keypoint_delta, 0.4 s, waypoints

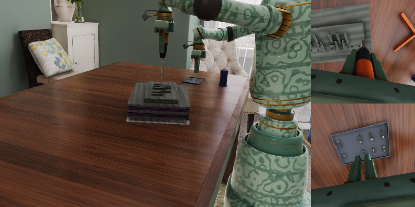R 249 327 1627, 0 100 -1, 40 1 92, 9. L 40 164 1240, 0 100 0, 36 0 93, 30. Base. Camera 391, 1 31 95, 100 -4 0

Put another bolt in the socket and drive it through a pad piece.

R512533496498500495502500503 L503507498488500473510501529 B500500500
